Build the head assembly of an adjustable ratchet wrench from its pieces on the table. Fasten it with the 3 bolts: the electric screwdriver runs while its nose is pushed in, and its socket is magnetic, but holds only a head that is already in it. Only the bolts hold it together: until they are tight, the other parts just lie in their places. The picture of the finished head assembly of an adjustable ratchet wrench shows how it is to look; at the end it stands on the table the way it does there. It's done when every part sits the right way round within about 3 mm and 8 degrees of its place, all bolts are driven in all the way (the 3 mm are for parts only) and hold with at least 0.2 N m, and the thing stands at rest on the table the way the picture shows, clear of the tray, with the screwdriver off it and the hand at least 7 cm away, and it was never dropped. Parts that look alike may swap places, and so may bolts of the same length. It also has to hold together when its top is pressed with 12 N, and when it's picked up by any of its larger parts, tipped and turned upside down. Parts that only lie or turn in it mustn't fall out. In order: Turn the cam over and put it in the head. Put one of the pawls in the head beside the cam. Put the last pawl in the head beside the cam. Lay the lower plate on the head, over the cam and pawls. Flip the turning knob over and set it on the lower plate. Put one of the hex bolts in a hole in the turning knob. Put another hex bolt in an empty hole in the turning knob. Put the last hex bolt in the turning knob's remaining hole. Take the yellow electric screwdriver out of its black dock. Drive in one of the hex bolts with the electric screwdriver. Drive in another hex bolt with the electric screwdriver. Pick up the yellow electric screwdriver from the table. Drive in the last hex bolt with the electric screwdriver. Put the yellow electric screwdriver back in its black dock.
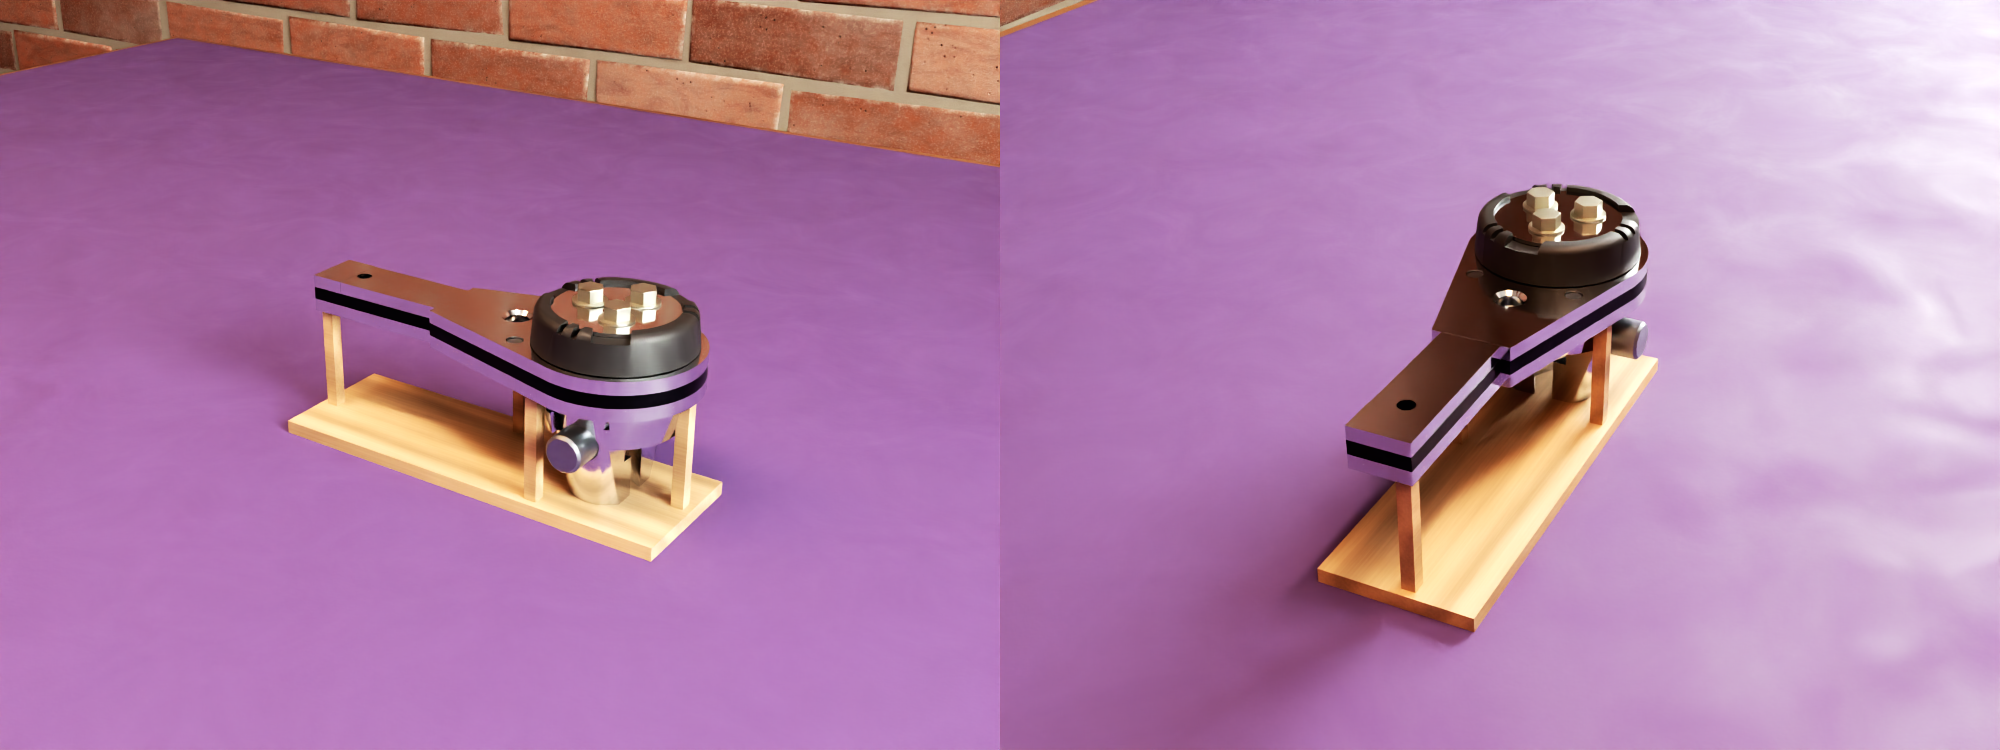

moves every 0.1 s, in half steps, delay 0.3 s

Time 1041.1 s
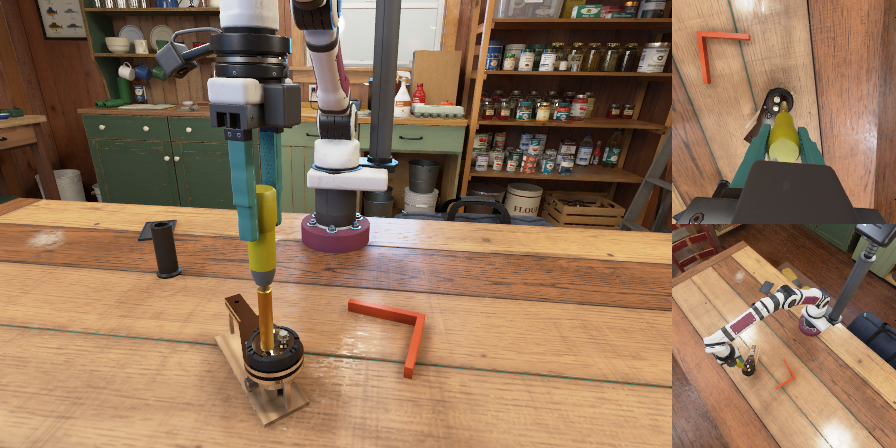C523 R481542343499600499463499407034

hold
R500510500
hold
hold
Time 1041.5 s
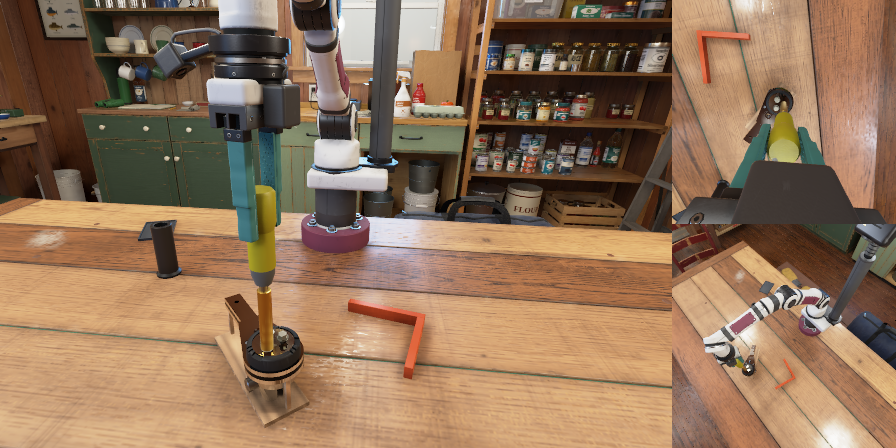C523 R480542343499600499463499407034

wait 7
R500506500
R500502500
R500490500
R501482501
R506480503
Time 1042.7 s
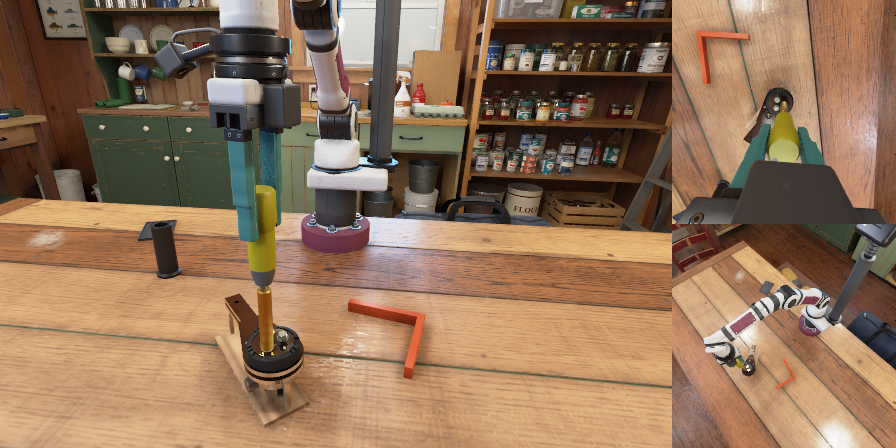C523 R480542343499600499463499407034

R510482507
R517492511
R521500516
R515506513
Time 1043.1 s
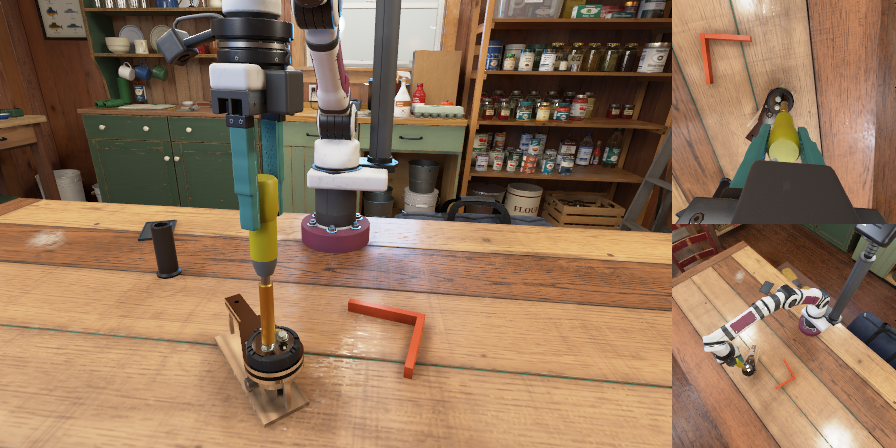C523 R481539343499600499463499407034

R508508506
R504508501
R501508501
R500508500501500499500
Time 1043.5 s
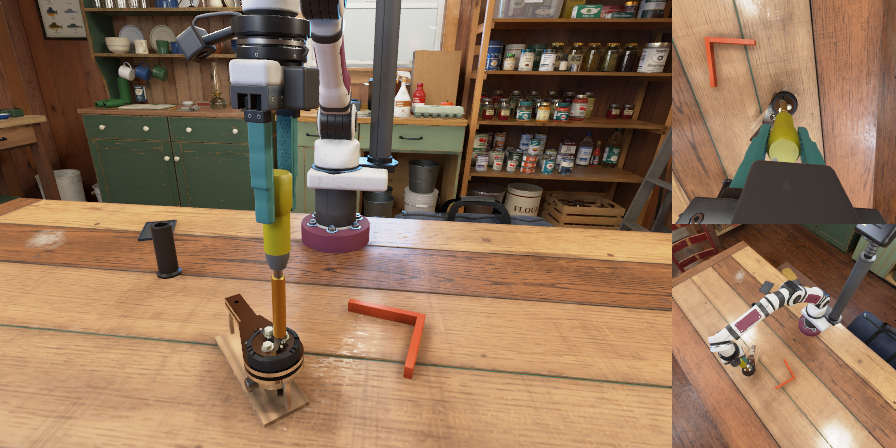C523 R485539346498600499463498407034

hold
hold
hold
hold
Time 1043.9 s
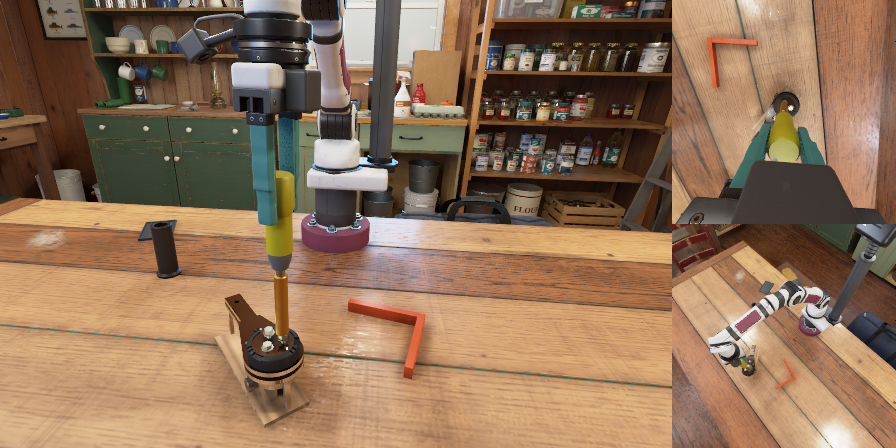C523 R485539346499600500463500407034

hold
hold
hold
hold
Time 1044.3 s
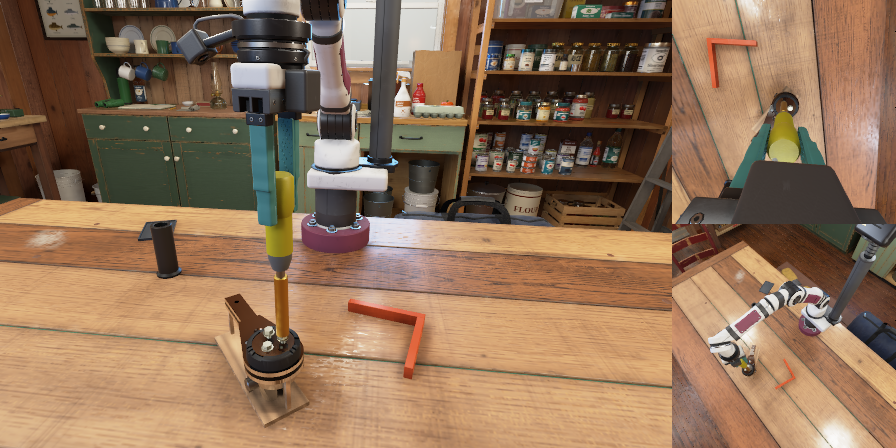C523 R485539346499600500463499407034

hold
hold
hold
hold
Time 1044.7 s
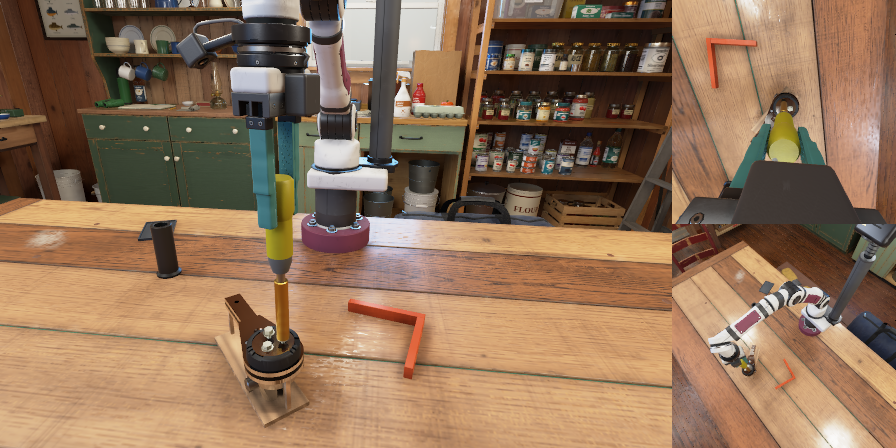C523 R485540346499600500463499407034

hold
R500502500
R500506500
R500510500
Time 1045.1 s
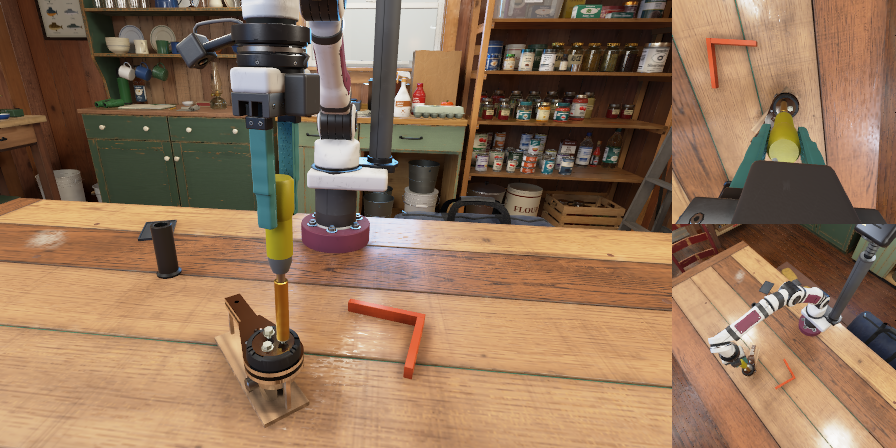C523 R485540346499600500463499407034

R500510500
R500508500
R500508500
R500508500
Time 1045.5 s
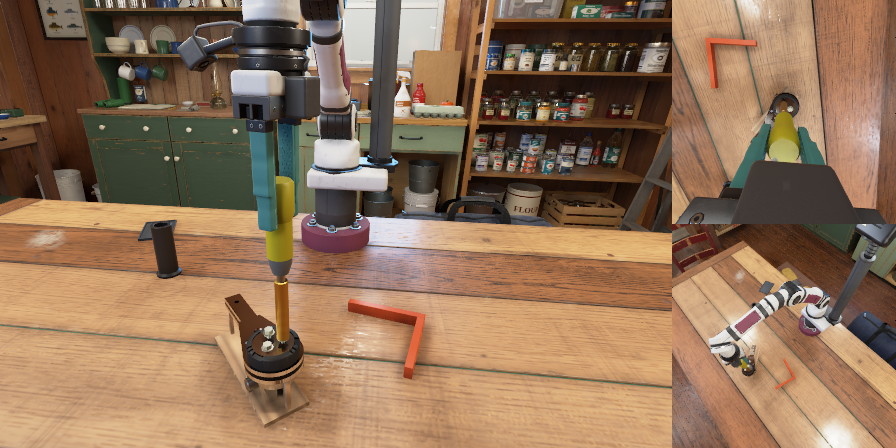C523 R485541346499600500463499407034

R500508500
R500508500
R500510500
hold
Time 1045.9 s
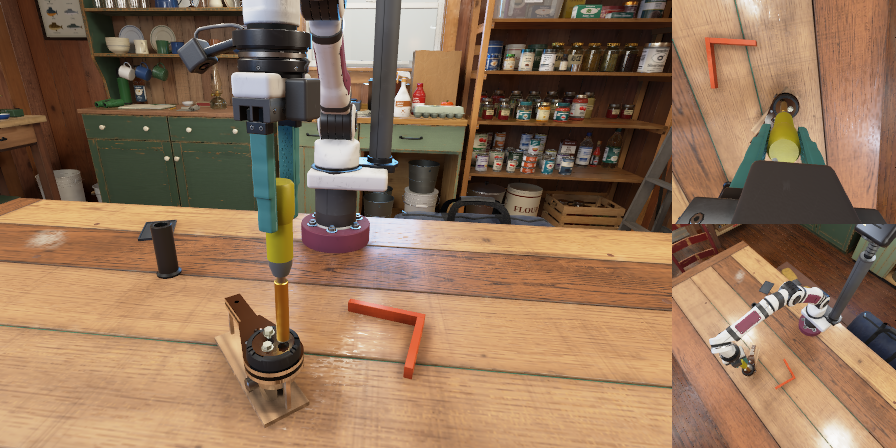C523 R485541346499600500463499407034

hold
R500508500
R500510500
hold
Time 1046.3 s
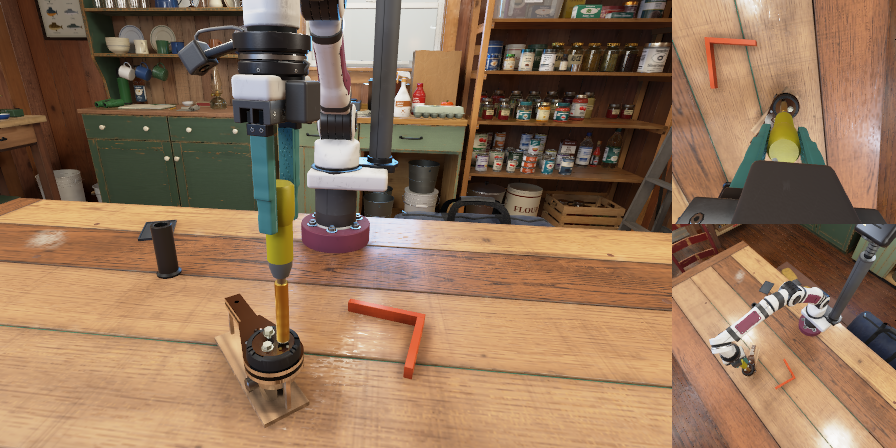C523 R485541346499600500463499407034

hold
R500508500
R500510500
R500510500
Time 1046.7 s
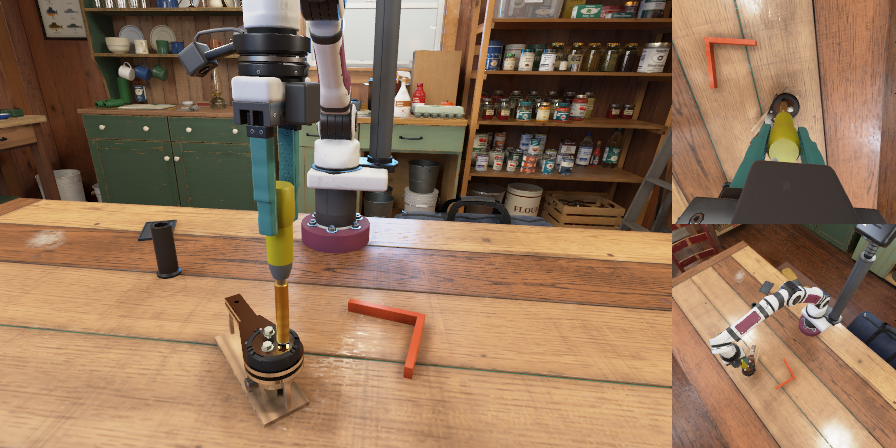C523 R485542346499600500463499407034

hold
R500510500
hold
hold
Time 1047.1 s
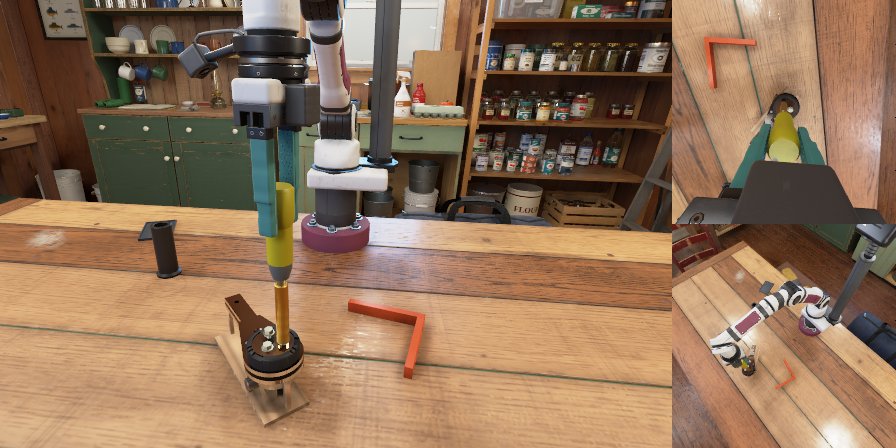C523 R485542346499600500463499407034

hold
R500510500
hold
R500512500
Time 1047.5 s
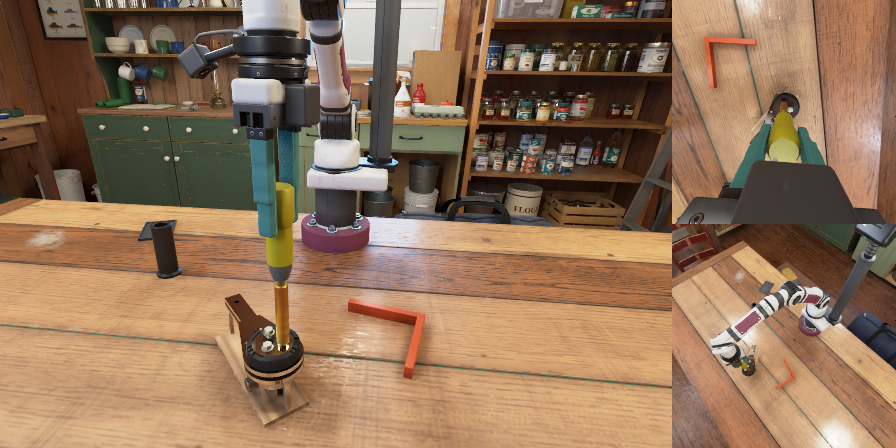C523 R485542346499600500463499407034

hold
hold
R500510500
hold
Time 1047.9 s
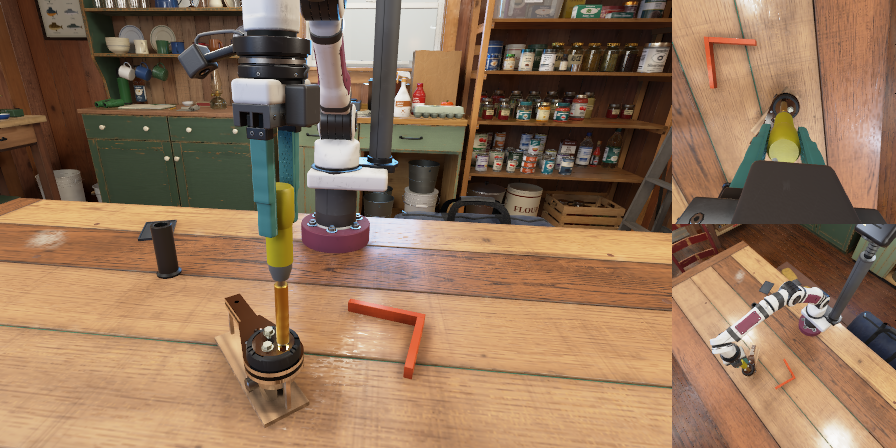C523 R485542346499600500463499407034

hold
hold
R500512500
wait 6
R501508499
R501504499
R500492500
R500484500
R497482503
R491480506
